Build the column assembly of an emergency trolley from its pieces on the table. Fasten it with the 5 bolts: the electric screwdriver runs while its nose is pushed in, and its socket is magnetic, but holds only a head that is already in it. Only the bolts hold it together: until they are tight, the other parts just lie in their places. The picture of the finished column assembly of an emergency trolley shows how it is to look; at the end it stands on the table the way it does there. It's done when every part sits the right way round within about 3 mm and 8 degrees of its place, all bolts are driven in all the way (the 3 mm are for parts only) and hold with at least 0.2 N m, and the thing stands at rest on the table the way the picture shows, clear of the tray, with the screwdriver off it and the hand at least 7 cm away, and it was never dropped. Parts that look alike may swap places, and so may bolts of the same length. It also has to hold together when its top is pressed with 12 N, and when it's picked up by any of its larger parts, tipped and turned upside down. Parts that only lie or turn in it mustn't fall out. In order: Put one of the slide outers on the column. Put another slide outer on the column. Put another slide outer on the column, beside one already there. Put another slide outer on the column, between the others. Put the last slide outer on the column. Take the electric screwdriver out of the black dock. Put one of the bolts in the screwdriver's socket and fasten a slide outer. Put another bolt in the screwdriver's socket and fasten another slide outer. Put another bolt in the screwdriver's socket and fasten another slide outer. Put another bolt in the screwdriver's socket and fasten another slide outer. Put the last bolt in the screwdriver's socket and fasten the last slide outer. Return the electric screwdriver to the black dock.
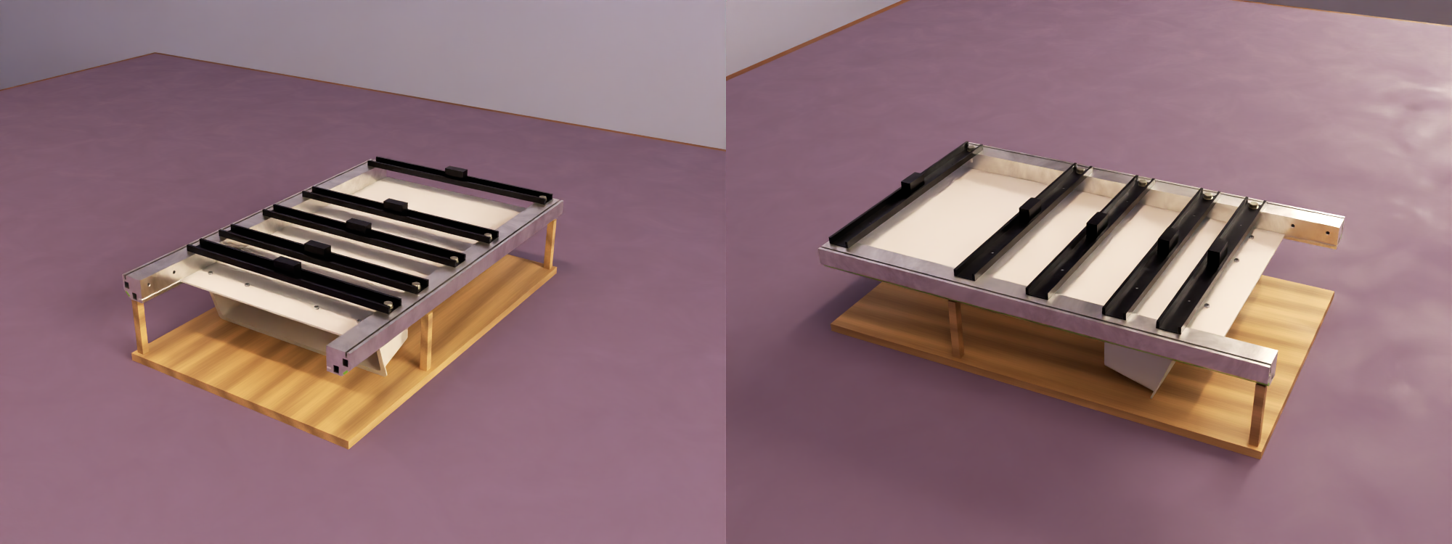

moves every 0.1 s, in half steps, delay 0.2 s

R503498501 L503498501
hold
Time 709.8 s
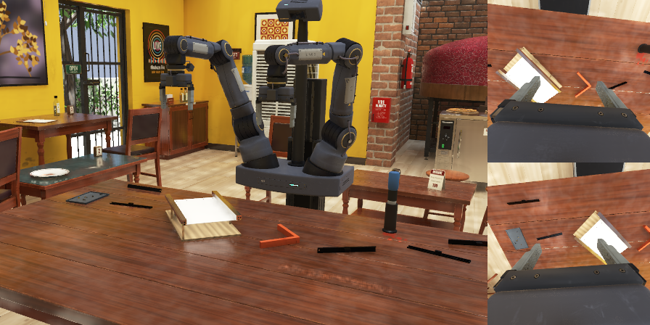C512 R436547695501600500590500457110e474494764 L527556651500600501590500457110e593493693

hold
hold
L501500502
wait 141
R501490502 L503490501
R501476502e500478500 L503476501e500478500
R503466501e500462500 L502466504e500462500
R504466503e500460500 L502466504e499460498
R503478501 L503478501
hold
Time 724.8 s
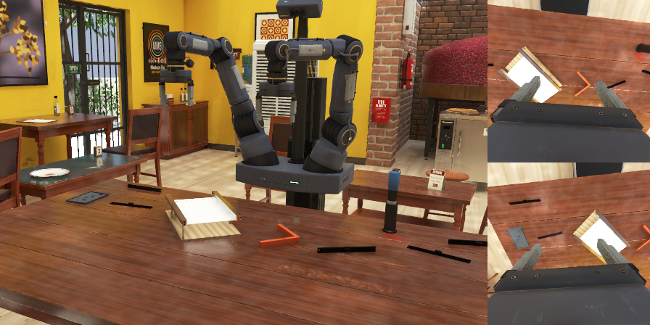C512 R436542695501600500590500457110e474487764 L527551652500600501590500457110e593487693

R503498501
hold
hold
hold
hold
hold
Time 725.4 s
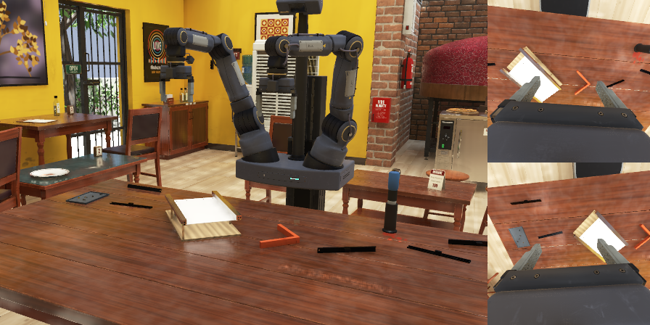C512 R437540695501600500590500457110e474487764 L527549651500600501590500457110e593486693

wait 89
B506499500
B517496500
B530492500
B543489500
B552486500
B555485500
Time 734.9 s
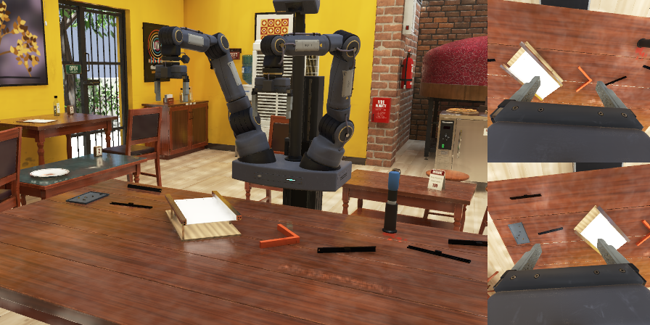C512 R431540688500600500590500457110e469487758 L521548644500600500590500457110e589486687

B556486500
B553487500
B548488500
B537490500
B524494500
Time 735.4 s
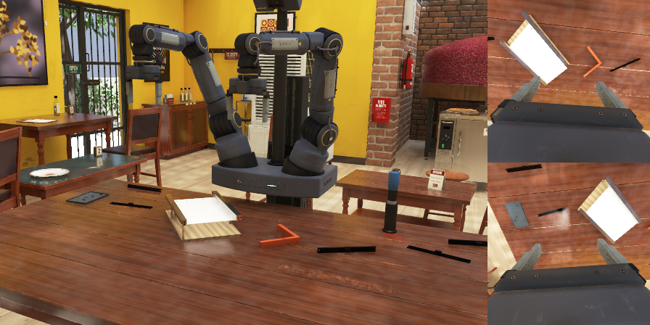C512 R409540662501600500590500457110e446487731 L499549618500600501590500457110e566486660

R506494508 B511497500
hold
hold
hold
hold
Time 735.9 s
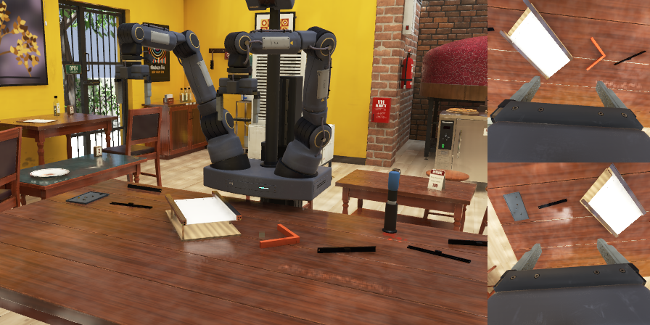C512 R405540658501600500590500457110e442487727 L495548614500600500590500457110e562486655

hold
hold
hold
hold
hold
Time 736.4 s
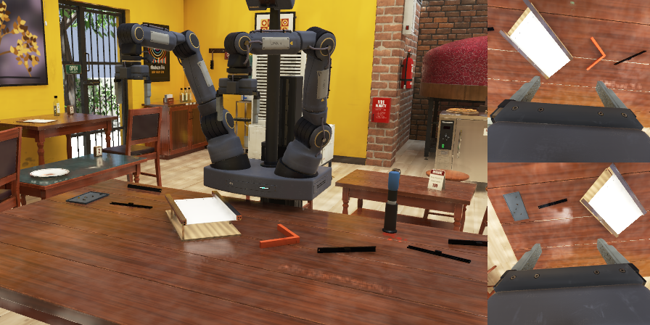C512 R404540657501600500590500457110e442487726 L495549614500600501590500457110e561486655

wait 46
L505500502500500500460
L513504500500498500460
L525510497500494500460
L542520491500488500500
L559530486500484500460
L575536481500482500460
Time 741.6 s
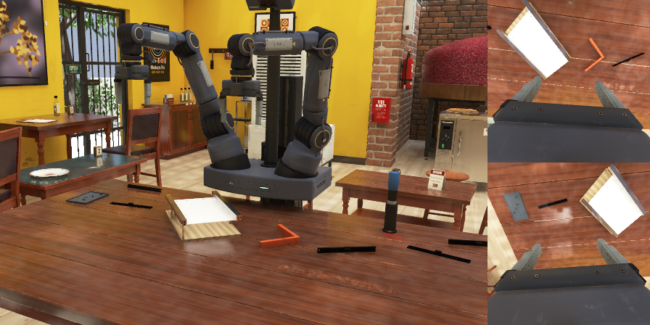C512 R404540658501600500590500457110e442487726 L499551613500600501592500460099e563486656

L586540476500478500460
L593542477500476500460
L596544479500476500471
L598546479498476501500
L597546477500476500500
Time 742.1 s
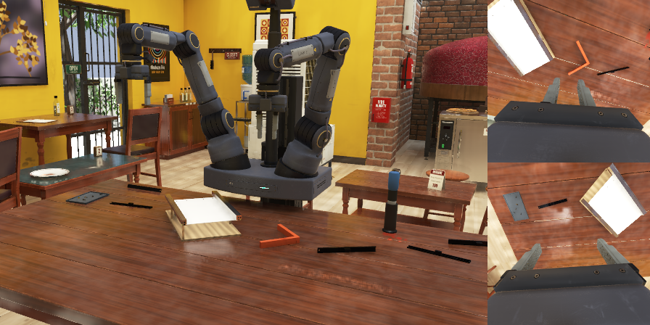C512 R405540657501600500590500457110e442487726 L523563606500600501598500481020e577485660

L595544478500474500500
L590542476500476500500
L591544473499476498500
L596548473499476498500
L597546472498476501500
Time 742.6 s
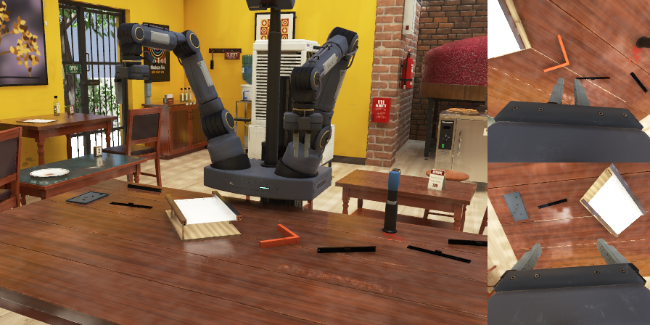C512 R405540657501600500590500457110e442487726 L546574600499600501600501502020e582486662

L596542475498476501500
L595542478499476498500
L595544478499476498500
L594544478500476500500
L596544479500474500500
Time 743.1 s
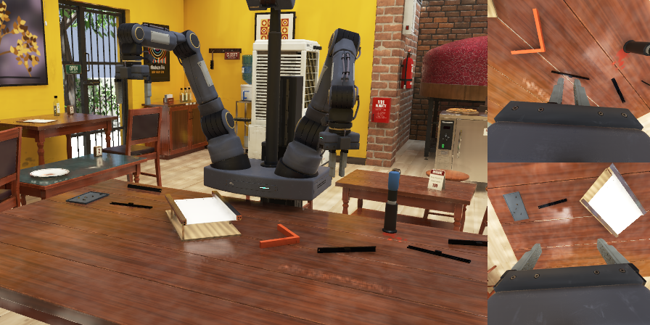C512 R405540657501600500590500457110e442487726 L573587593499600500597500526020e584487659

L594542480499476498500
L595540478499476498500
L592540475498474501500
L592542475498474501500
L591540477499476498500
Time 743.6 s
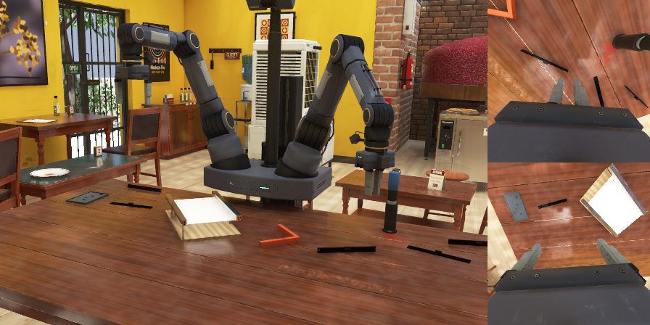C512 R405540657501600500590500457110e442487726 L601601585499600500587501550020e585494645

L591540477499476498500
L592542475499476498500
L591544473500476500500
L586544476498478501500
L577544482497478499500
